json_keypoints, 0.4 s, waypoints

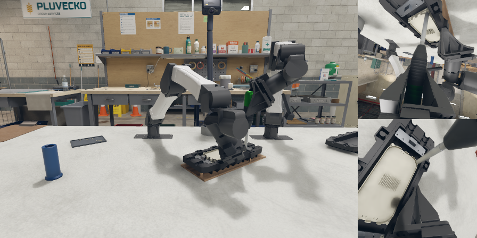R 390 47 53, -24 55 -80, 23 83 51, 2. L 334 87 181, -13 -83 -54, 99 -15 0, 35. Camera 1019 -143 312, -97 -3 -22, -3 100 0
{"right": {"points": [418.9, -19.2, 148.7, 387.8, 38.1, 47.4, 392.7, 56.1, 58.3]}, "left": {"points": [350.0, 186.8, 245.5, 361.6, 82.7, 180.6, 307.1, 91.2, 180.7]}}

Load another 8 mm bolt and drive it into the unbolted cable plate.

{"right": {"points": [419.0, -19.1, 148.7, 387.9, 38.1, 47.3, 392.9, 56.4, 58.5]}, "left": {"points": [349.8, 186.6, 245.4, 356.2, 83.4, 180.6, 312.0, 90.3, 180.6]}}
